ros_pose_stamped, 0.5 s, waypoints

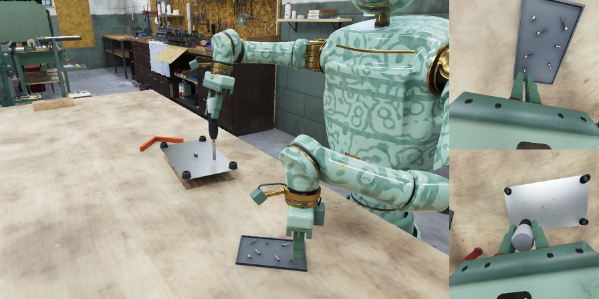R 518 -249 971, 26 0 -96, 0 -100 0, 31. L 561 225 793, -1 0 -100, -68 -74 0, 7. Base. Camera 958 655 1251, -44 -82 -37, -88 48 -2
right_pose: {position: {x: 0.5176, y: -0.2486, z: 0.9707}, orientation: {x: 0.991, y: 0.001, z: 0.133, w: 0.001}}
right_gripper: {position: 0.0312}
left_pose: {position: {x: 0.5608, y: 0.2249, z: 0.7926}, orientation: {x: -0.932, y: 0.363, z: 0.005, w: 0.000}}
left_gripper: {position: 0.0069}
base: {forward: 0.0000, left: 0.0000, turn_left: 0.000}

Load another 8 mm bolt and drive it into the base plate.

right_pose: {position: {x: 0.5181, y: -0.2490, z: 0.9656}, orientation: {x: 0.991, y: 0.001, z: 0.132, w: 0.001}}
right_gripper: {position: 0.0005}
left_pose: {position: {x: 0.5615, y: 0.2244, z: 0.7797}, orientation: {x: -0.936, y: 0.353, z: 0.001, w: 0.000}}
left_gripper: {position: 0.0084}
base: {forward: 0.0000, left: 0.0001, turn_left: 0.000}
